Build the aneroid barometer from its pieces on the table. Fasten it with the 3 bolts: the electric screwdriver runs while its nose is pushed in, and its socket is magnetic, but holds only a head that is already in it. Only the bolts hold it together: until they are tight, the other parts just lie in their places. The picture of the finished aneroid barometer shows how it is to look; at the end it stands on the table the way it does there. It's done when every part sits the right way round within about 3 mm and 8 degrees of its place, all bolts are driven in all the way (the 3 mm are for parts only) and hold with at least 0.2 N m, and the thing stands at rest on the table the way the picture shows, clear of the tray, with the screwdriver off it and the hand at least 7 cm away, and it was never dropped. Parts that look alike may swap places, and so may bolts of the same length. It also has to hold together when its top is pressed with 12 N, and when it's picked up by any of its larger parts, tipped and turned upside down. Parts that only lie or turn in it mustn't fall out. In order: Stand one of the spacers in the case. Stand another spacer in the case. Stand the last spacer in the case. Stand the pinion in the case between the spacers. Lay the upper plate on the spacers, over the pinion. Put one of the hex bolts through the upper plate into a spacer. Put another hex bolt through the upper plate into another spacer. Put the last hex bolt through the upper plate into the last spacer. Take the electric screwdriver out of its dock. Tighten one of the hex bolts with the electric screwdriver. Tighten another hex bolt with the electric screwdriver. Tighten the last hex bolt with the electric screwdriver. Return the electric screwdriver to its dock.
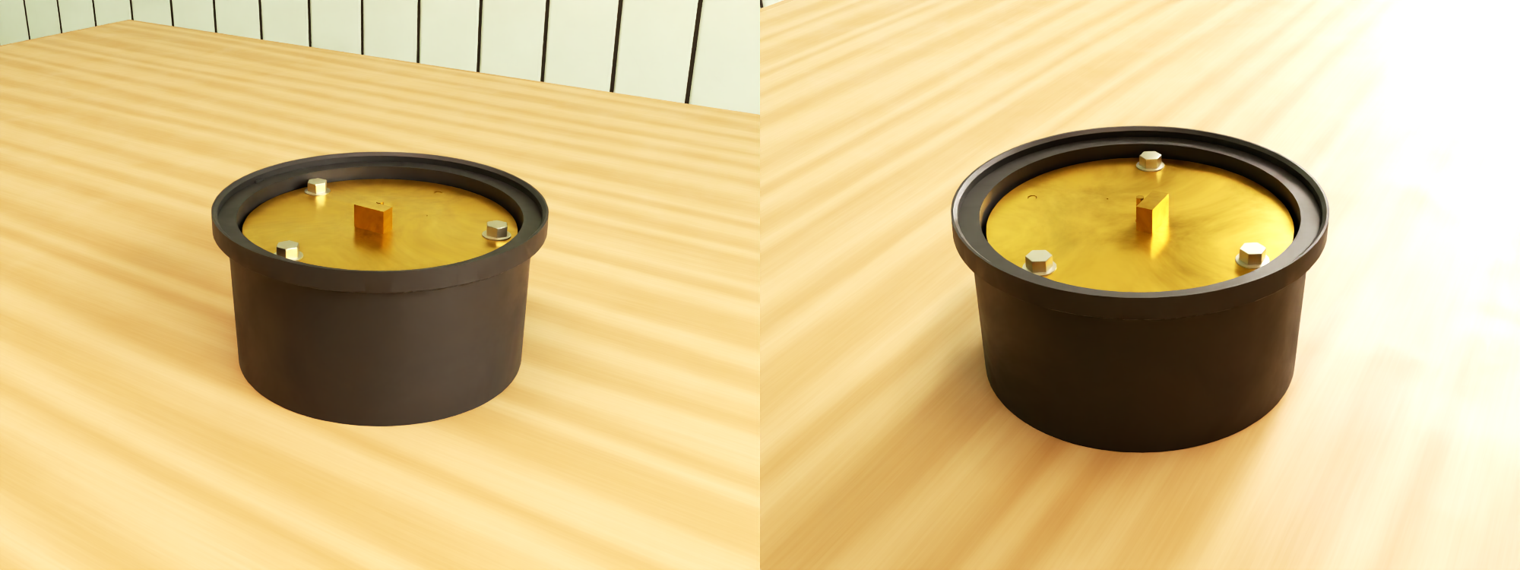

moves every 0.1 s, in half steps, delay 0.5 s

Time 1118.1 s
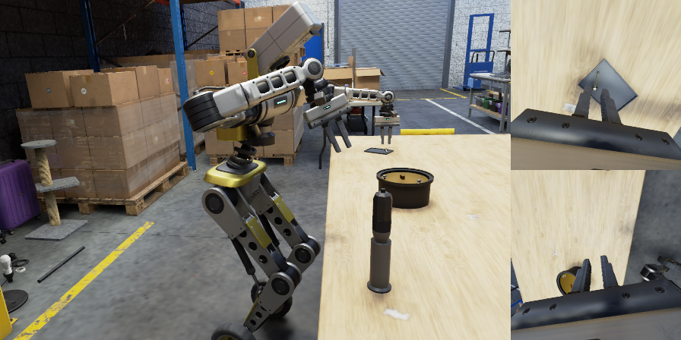C516 R553561491538591481408537490019e467530477 L649608692498599488402500518019e579545706

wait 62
L500504500
L501518497
L502538493
L500544494500498500500
L499532496
hold
hold
L500500500
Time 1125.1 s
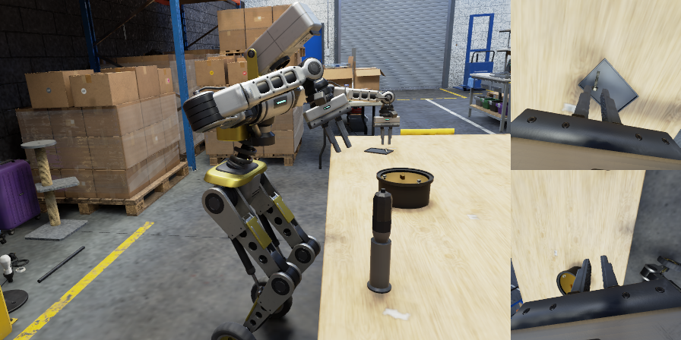C516 R553561491538590481408537490019e467530477 L649609692498599488402500518019e579545705

hold
hold
hold
hold
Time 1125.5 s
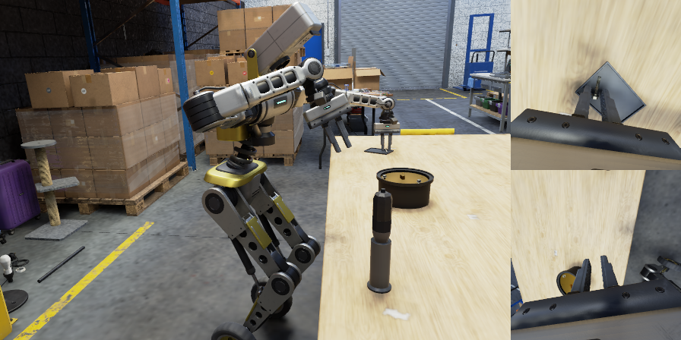C516 R553561491538591481408537490019e467530477 L649615691498599488401500517019e580547705

L500500500500500500497
hold
L500500500500500500497
hold
L500500500500500500497
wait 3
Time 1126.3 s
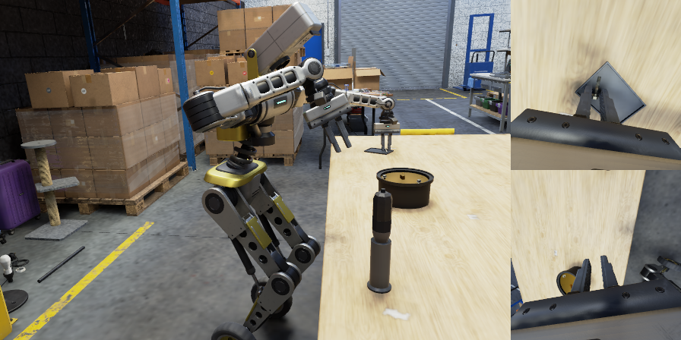C516 R553561491538591481408537490019e467530477 L649616691498599488401500517016e580547705

hold
L500500500500500500497
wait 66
L500498500
L500486500
L501468497502502499500
L497448486504510499500
L493436469509522497500
L486444445515536494500
L483464425521550492500
L481478413524558489500
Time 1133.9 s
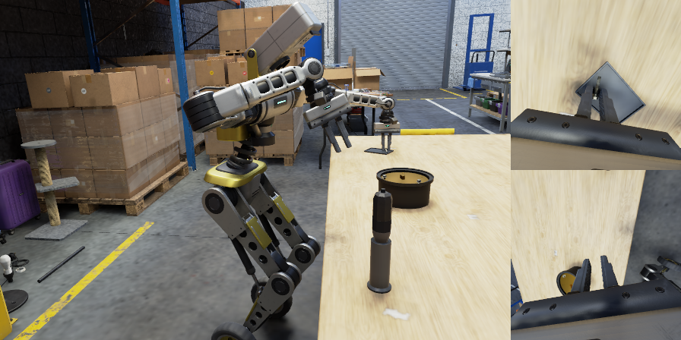C516 R554561491538591481408537490019e467530477 L649614691498599488401500517014e580546705

L482484411523560487500
L481484413520558486500
L483486413517558483500
L483486413516558479500
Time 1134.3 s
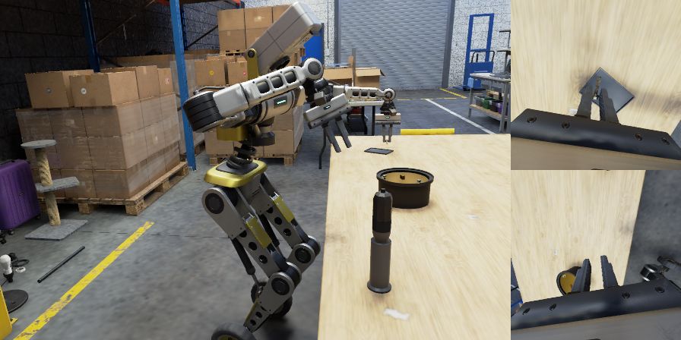C516 R553561491538590481408537490019e467530477 L647603685499600495405501532014e578544706

L480486411513558478500
L480486411511558479500
L481488413509558478500
L483488413506558476500
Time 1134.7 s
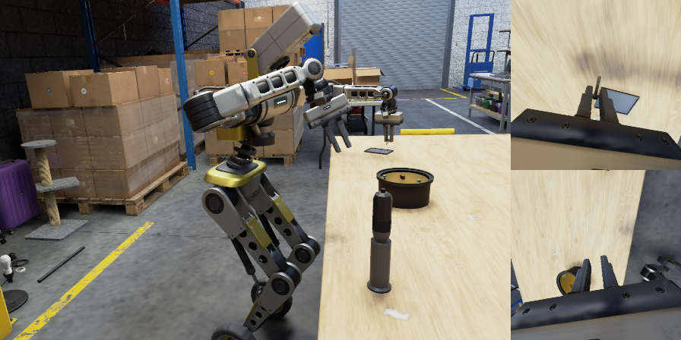C516 R553561491538591481408537490019e467530477 L644599666510599511427500569014e580544704

L481486413504558475500e509498490
L479486410499560475500
L479486410497560474500
L479488410495558474500
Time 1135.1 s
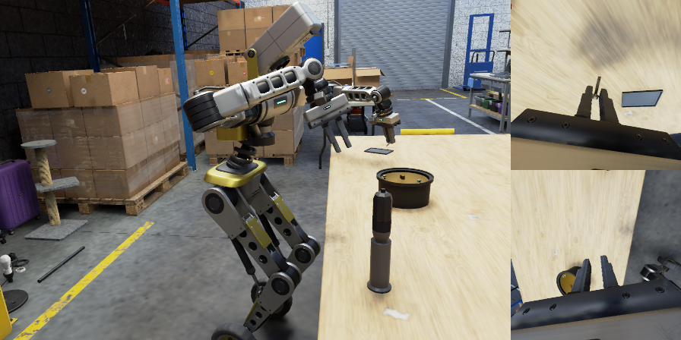C516 R553561491538591481408537490019e467530477 L640595648531594512463500593014e583545701

L479484410491558476500
L478484412490558478500
L478484412487558477500
L480484411483558478500
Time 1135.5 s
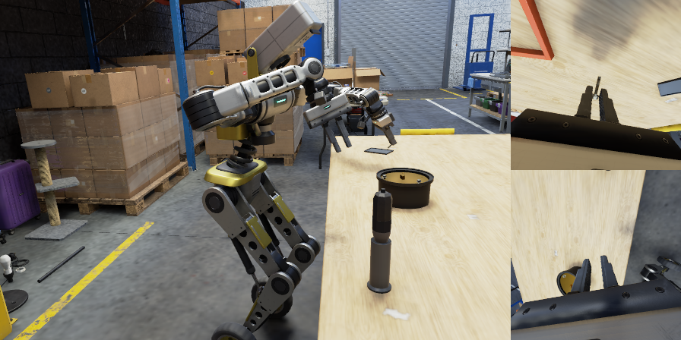C516 R554561491538590481408537490019e467529477 L636592629550586497506500600014e586545699

L478486412480560482500
L480486411479560484500e507502491
L480486411478558487500
L480484411476558488500
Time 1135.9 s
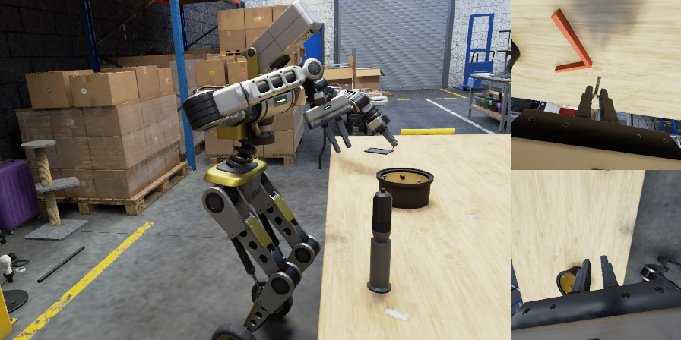C516 R553561491538591481408537490019e467529477 L631589610558576469547500588014e587547698

L476486413475558490500
L481486426478550493500
L490488440482540496500
L492490450484534497500e518526463
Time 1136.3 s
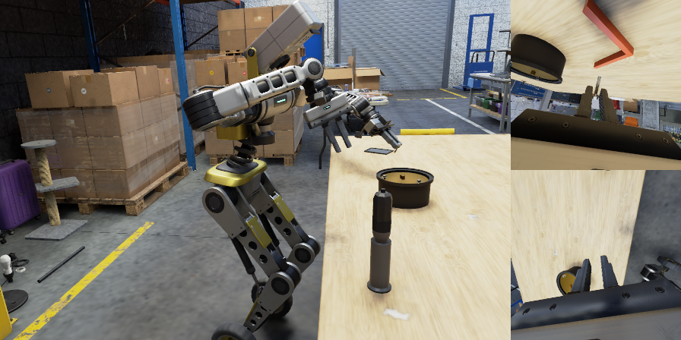C516 R553561491538590481408537490019e467529477 L626586590547562437580500560014e588549696

L490490444484538497500e512564453
L482490434480546499500
L480494429477548502500
L483518436479542501500
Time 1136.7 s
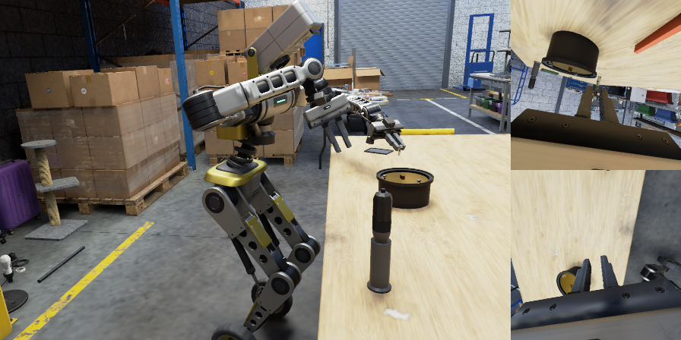C516 R554561491538590481408537490019e467529477 L622583573520547414597500523014e593549689

L486536452484532502500
L491540476492516501500
L497530492
L500518500
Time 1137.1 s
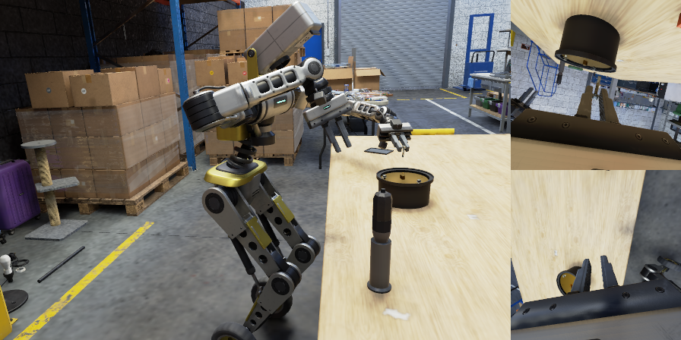C516 R554561491538590481408537490019e467529477 L619581560495536407600500494014e596560679

L500506500500500500500
L500500500
hold
hold
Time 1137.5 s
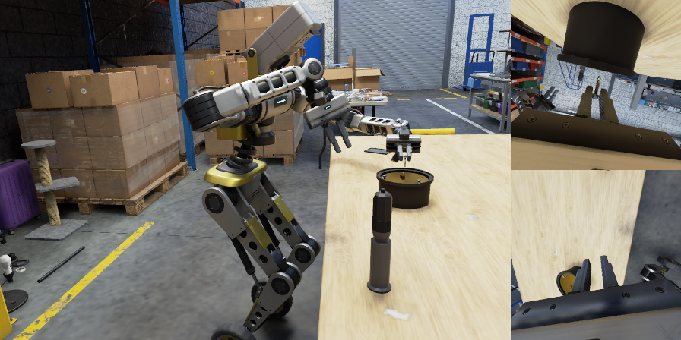C516 R554561491538591481408537490019e467529477 L616587550472524407596500471014e596572664

hold
hold
hold
hold
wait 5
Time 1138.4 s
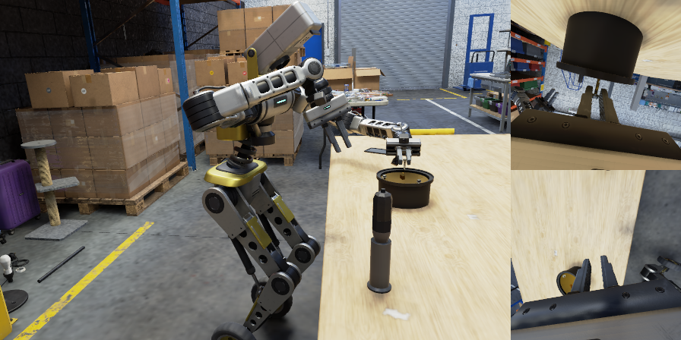C516 R553561491538591481408537490019e467529477 L616589550472524407596500471014e595574663

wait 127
L501502502
L498508505
L496512508500502500500
L496510506
L499504503
hold
hold
hold
hold
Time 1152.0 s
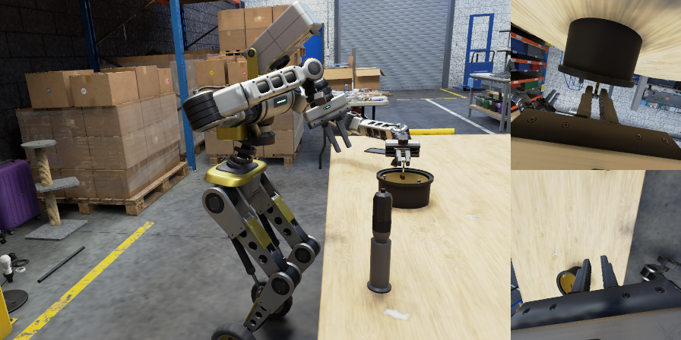C516 R553561491538591481408537490019e467529477 L616591551471525407596500471014e595574664

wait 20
R500502500 L500502500
R500506500 L500506500
R500512500 L500510500e497514499
R500514500 L500514500
R500514500e500516500 L500514500
R500510500 L500510500
hold
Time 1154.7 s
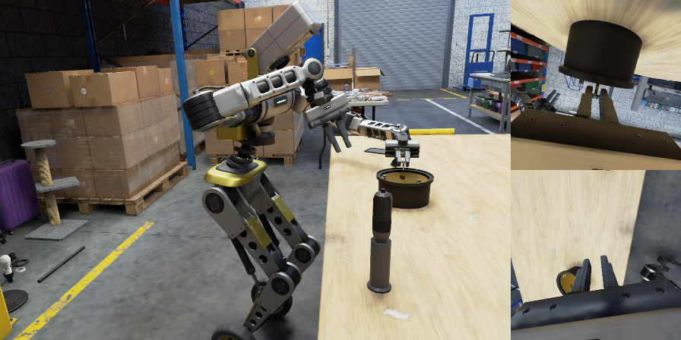C516 R554561491538590481408537490019e467529477 L616591551471525407596500470014e595574664

L500500500
hold
hold
hold
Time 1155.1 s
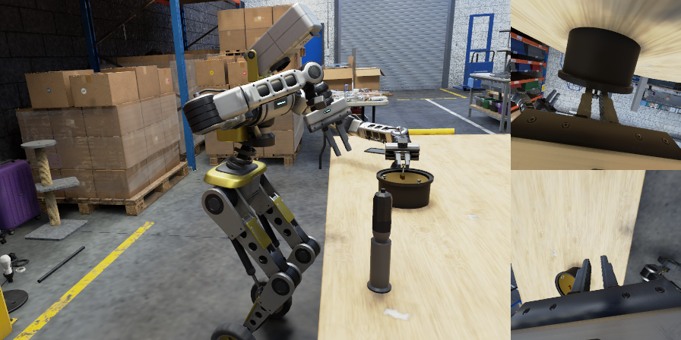C516 R554564491538590481408537490019e467532477 L616594551471524407596500470014e594577664

hold
hold
hold
hold
hold
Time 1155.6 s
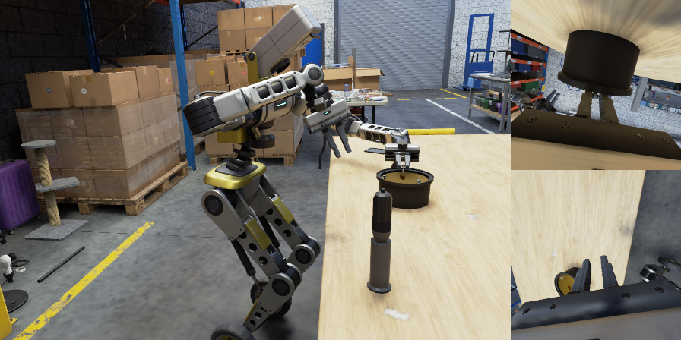C516 R554564491538591481408537490019e467532477 L616594551471524407596500470014e594578664

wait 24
L500500500500500500505
hold
hold
hold
hold
hold
L500498500
L500490500
L500480500
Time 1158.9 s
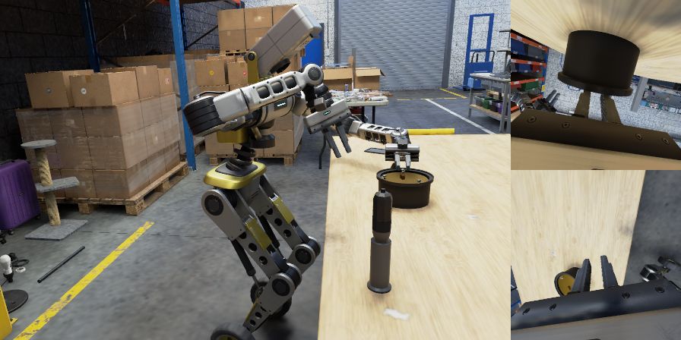C516 R554564491538591481408537490019e467532477 L616594551471524407596500470019e594578664

L500466500
L500458500
L500464500
L500474500
L500488500
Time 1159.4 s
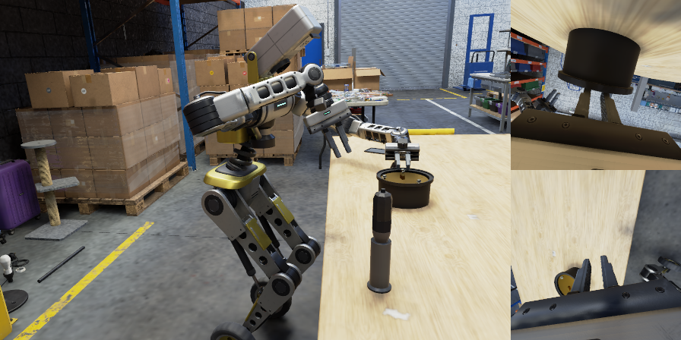C516 R554564491538591481408537490019e467532477 L616593551471524407596500470019e595578664

hold
hold
hold
hold
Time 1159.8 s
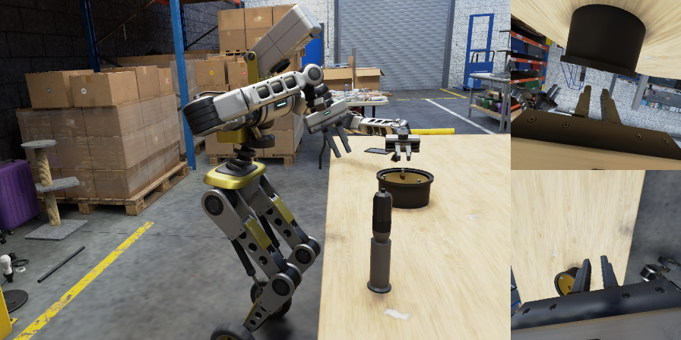C516 R553564491538591481408537490019e467532477 L616586551471525407596500470019e596574665

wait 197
L500498500
R500490500 L500488500
R501478497500500500504 L501476502
R500470477497498503500 L500460511506498498500
R499472451493496509510 L502448523511498496500
R499482428490492512500 L505446547524496489500
R501496412488492515506 L506458574535494485500
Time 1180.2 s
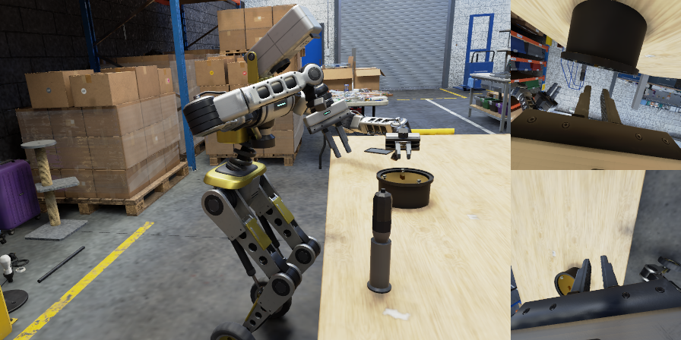C516 R554564491538591481408537490019e467532477 L616585551471524407596500470019e596574665

R500502402487492516500 L506464592542492480500
R501502399484492514507 L506470596545492477500
R500502397484492514500 L506470596543494473500
R501502399484492514506 L506470596543494473500
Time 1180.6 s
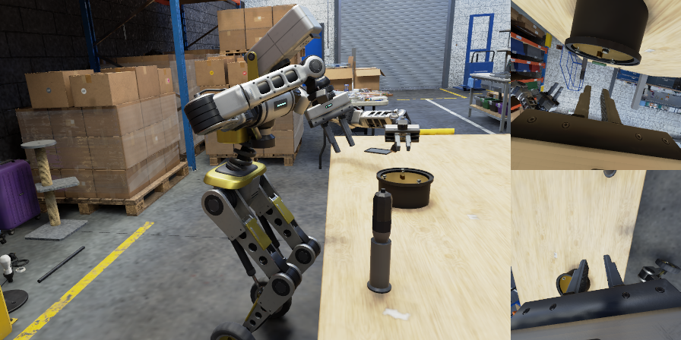C516 R553559486536591480407534488029e468531477 L616577553473528408596500471019e598568668

R501500399483492513500 L506470596543496471500
R500500397483492513506 L508472595542498469500
R500502397481494513500 L508470595541498468500
R502506401483494511500e528490500 L508470595541500468500
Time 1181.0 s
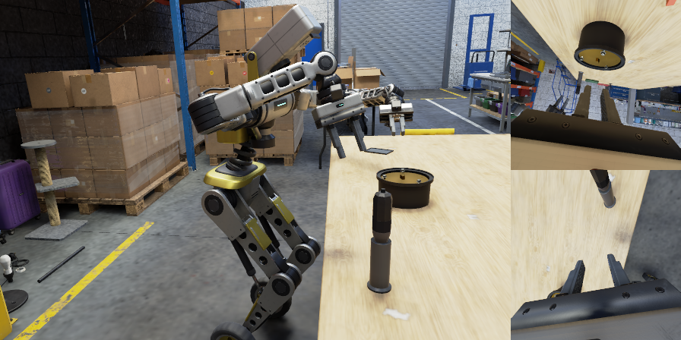C516 R554559466527592473405522479042e471531476 L617568571483556419597494476019e598552680

R504518418486496507500 L506470596541502466500e479470525
R505532438489498504500 L506470596541502466500
R505538462 L507470587535502468500
R506530481498500501505 L506476573531504474500
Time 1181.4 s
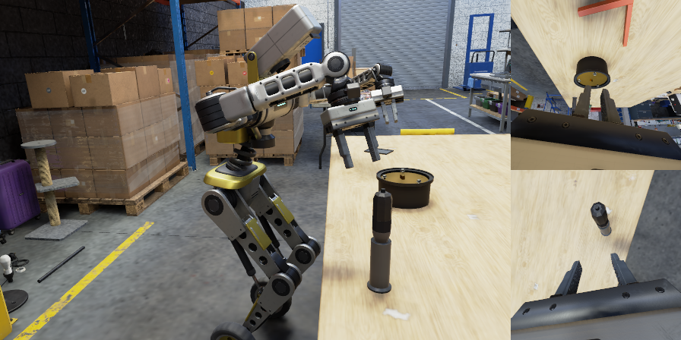C516 R554559445520591465405510472054e475530476 L618562591501580440595481476019e594541689

R504516492 L503482554523504481500
R501506497 L502488535516504486500
R500502500499500498497 L501494519
L500498506503500497500
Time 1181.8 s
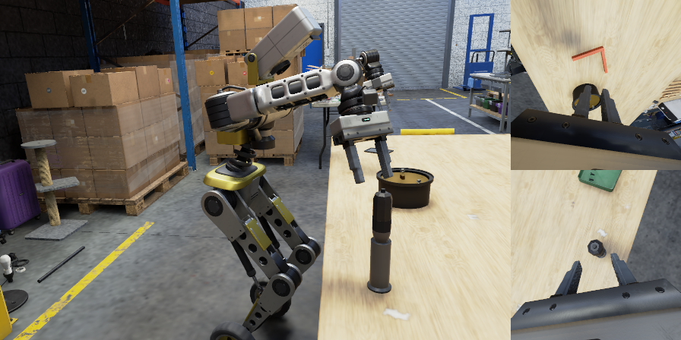C516 R554563427515589456405501468054e480530476 L620556612523591465588465469019e589535695

R500500500500500500500
hold
hold
hold
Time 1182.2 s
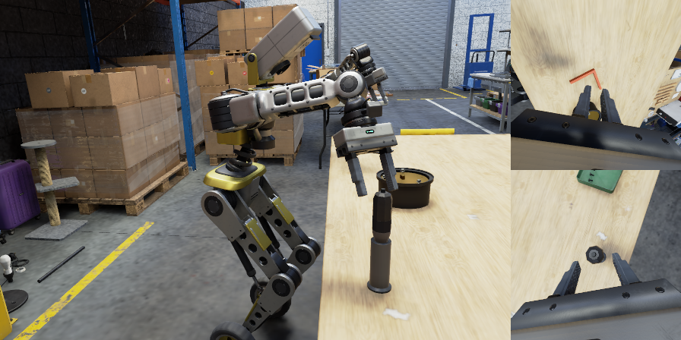C516 R555567425515588456405500468059e481531476 L621551624537591479581458460019e586534698

hold
hold
hold
hold
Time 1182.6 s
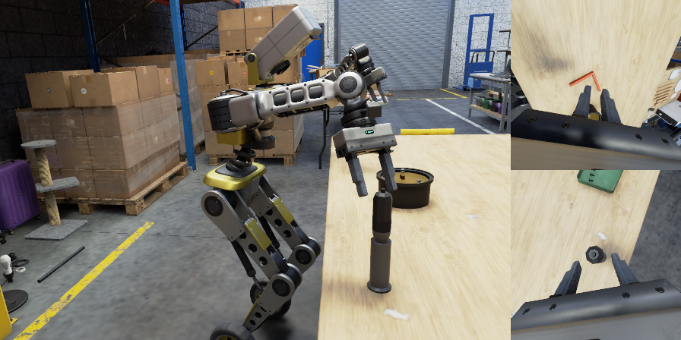C516 R555567425515588456405500468056e481531476 L621551625538590481581457460019e586534698

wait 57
R502502499
R502510495
R503522490498502501500
R505534485
R506540481
R505540479
R506538481
R507532485500500500500
R504524488
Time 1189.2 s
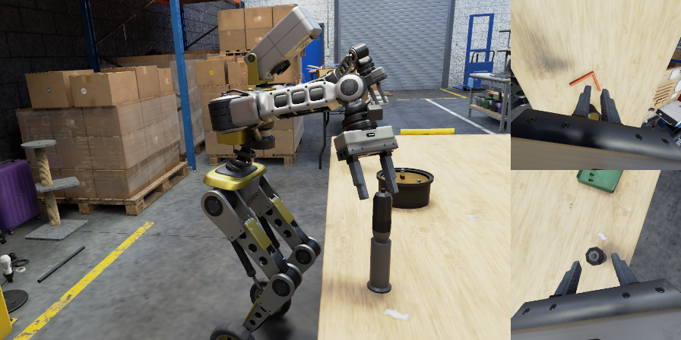C516 R555569424515588455405500469056e482532476 L621551625538590481581457460019e586534698

R502512493
hold
hold
R500500500500500500460
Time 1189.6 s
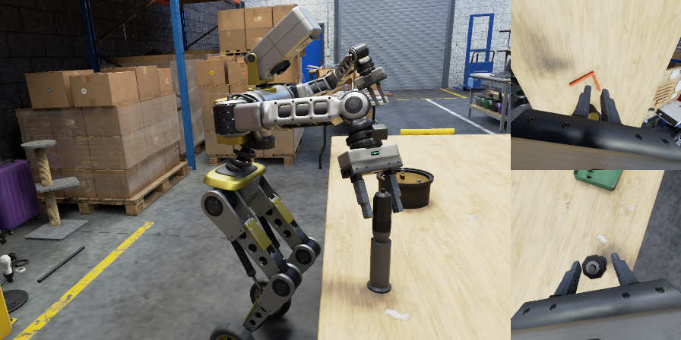C516 R557578420514588455405500469056e484534475 L621551625538590481581457460019e586534698

R500500500500500500460
R500500500500500500460
R500500500500500500490
R500500500500500500490
